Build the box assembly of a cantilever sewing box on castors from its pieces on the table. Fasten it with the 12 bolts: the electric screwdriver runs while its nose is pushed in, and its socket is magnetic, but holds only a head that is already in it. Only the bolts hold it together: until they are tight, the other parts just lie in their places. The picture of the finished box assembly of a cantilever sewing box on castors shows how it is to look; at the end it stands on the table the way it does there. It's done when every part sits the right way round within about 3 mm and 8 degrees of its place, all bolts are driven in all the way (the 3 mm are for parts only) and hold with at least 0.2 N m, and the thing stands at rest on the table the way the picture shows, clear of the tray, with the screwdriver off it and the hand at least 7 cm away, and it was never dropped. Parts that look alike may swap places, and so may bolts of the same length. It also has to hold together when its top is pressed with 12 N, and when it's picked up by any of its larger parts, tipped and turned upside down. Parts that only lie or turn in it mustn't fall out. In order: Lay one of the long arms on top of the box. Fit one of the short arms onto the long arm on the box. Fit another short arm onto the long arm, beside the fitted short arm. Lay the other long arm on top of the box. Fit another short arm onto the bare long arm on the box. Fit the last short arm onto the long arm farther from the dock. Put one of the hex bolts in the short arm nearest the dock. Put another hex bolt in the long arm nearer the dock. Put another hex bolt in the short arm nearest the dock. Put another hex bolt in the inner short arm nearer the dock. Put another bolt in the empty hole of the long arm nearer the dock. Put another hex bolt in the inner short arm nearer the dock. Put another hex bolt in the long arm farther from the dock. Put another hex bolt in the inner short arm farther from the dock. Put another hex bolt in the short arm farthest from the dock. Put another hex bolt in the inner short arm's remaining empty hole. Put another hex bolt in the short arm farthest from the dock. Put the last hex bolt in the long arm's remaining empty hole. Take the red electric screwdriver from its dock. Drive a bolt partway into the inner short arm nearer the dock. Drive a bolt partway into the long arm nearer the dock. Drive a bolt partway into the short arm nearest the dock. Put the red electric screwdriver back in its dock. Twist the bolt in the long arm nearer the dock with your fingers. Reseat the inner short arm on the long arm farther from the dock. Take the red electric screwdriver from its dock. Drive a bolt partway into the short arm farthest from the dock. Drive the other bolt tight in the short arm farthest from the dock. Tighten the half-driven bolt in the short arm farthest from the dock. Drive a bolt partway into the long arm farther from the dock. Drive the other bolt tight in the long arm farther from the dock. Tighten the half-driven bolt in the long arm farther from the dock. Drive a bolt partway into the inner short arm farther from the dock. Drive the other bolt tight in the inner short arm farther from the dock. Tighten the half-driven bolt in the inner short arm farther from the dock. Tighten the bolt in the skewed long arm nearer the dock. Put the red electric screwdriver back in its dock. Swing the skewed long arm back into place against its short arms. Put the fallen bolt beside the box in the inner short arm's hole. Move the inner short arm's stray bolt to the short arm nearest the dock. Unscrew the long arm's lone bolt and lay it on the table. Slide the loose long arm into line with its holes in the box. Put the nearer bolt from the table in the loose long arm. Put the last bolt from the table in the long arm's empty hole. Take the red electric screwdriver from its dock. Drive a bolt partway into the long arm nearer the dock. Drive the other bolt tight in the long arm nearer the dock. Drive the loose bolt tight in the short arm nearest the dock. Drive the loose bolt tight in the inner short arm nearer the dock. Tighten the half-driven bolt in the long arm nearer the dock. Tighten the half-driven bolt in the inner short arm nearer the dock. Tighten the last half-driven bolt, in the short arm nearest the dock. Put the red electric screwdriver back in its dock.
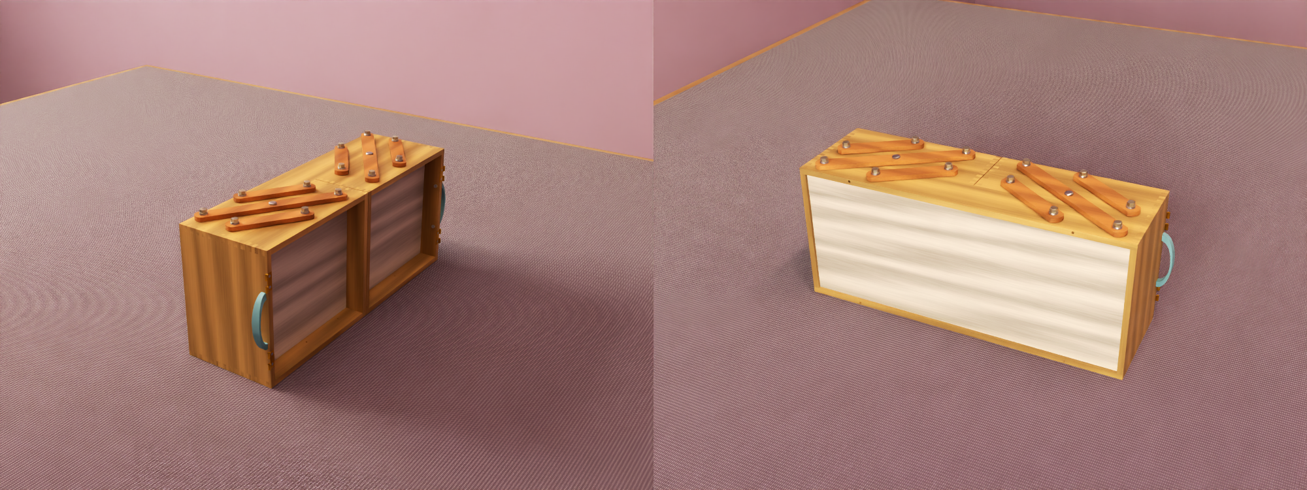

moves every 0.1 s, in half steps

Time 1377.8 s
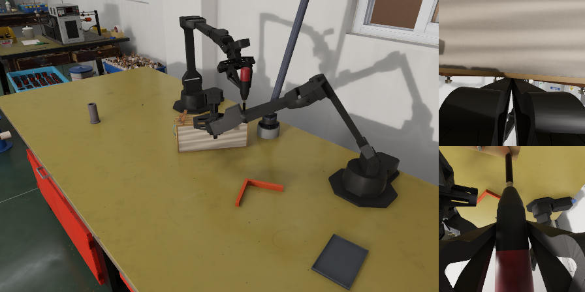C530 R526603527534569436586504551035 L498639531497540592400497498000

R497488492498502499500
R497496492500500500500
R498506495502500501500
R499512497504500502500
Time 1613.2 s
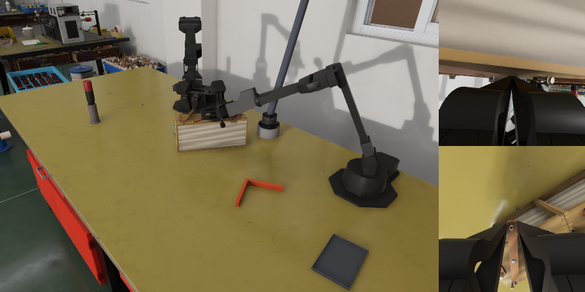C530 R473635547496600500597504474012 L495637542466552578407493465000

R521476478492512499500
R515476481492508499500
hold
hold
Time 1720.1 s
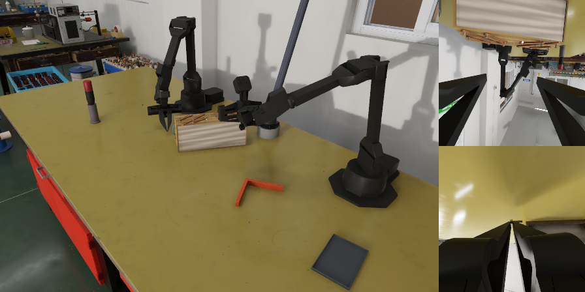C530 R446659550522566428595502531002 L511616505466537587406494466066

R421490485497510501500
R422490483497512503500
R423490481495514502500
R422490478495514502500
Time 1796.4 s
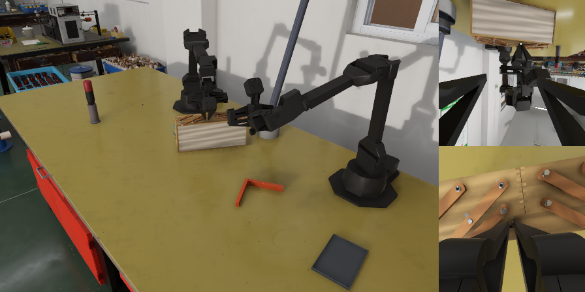C530 R488634528492597521599505516006 L518613491466537587406495466066

hold
hold
R493494497497502501506
hold
hold
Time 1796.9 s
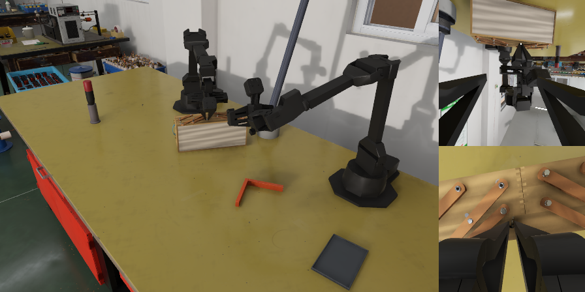C530 R488634528492597521599505516006 L518613491466537587406495466066

hold
hold
hold
hold
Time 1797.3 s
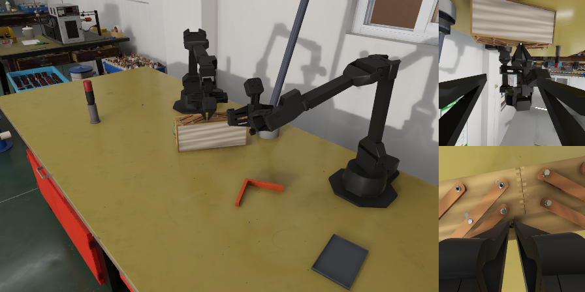C530 R488634528492597521599505516006 L518613491466537587406495466066

hold
hold
hold
hold
hold
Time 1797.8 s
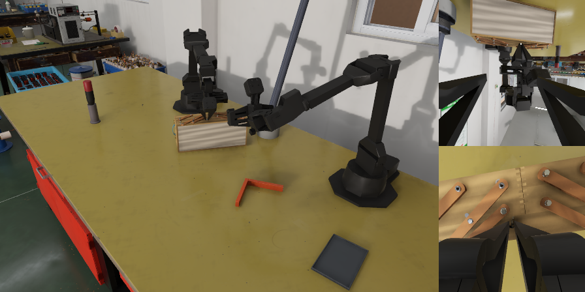C530 R488634528492597521599505516006 L518613491466537587406495466066

hold
hold
hold
hold
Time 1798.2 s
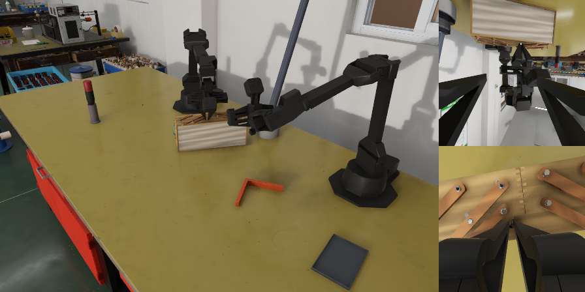C530 R488634528492597521599505516006 L518613491466537587406495466066

hold
hold
hold
hold
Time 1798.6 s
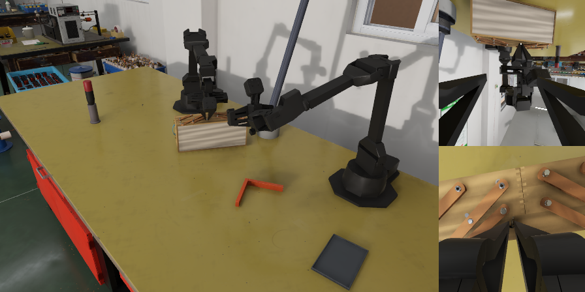C530 R488634528492597521599505516006 L518613491466537587406495466066

hold
hold
hold
hold
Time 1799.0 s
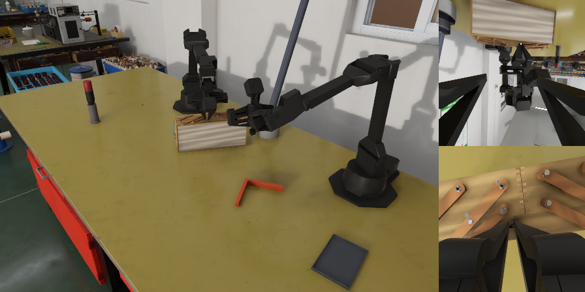C530 R488634528492597521599505516006 L518613491466537587406495466066

hold
hold
hold
hold
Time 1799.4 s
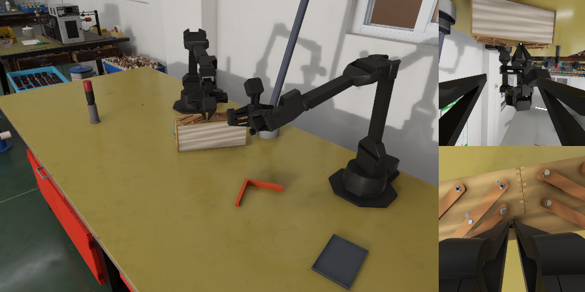C530 R488634528492597521599505516006 L518613491466537587406495466066

hold
hold
hold
hold
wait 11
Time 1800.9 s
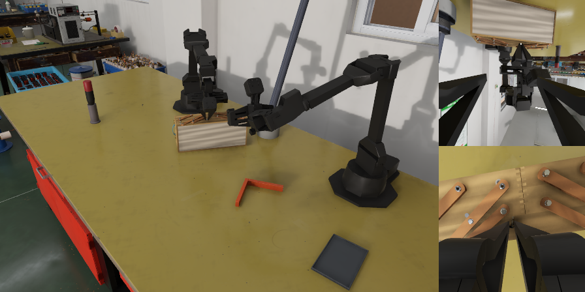C530 R488634528492597521599505516006 L518613491466537586406495466066

hold
hold
hold
hold
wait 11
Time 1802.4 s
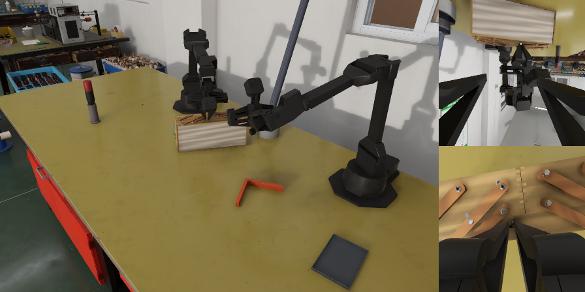C530 R488634528492597521599505516006 L518613491466537586406495466066

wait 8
R493488497
R495474496494502499500
R498460495492502499500
R501446494489502500500
R502434495486504502500
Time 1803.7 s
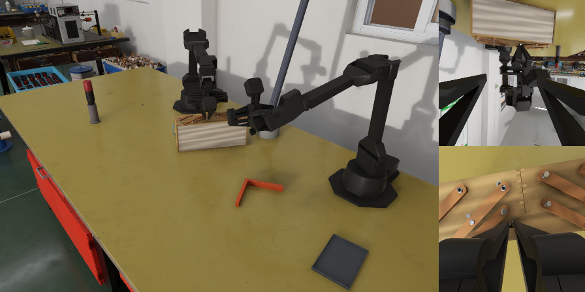C530 R488634528492597522599505516006 L518613491466537586406495466066

R501426498485510509500
R499420502482516516500
R497420507479524528500
R491424511472532538500
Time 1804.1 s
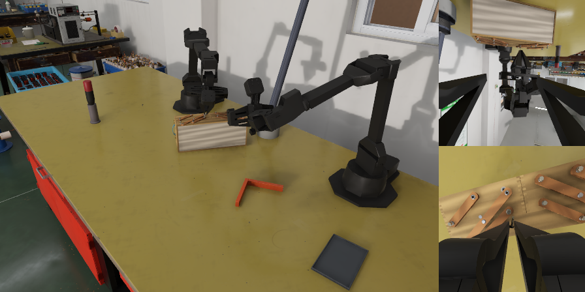C530 R486628528485597519599514507006 L518613491466537586406495466066

R485428513464540545500
R480434515457542551500
R475444517452542553500
R473452516445540554500
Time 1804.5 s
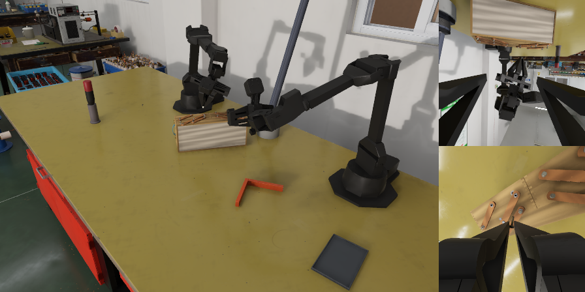C530 R483621530461592509589540479006 L518613491466537586406495466066

R473458516438534551500
R474462515430528548500
R476464515424520543500
R476468514420514537500
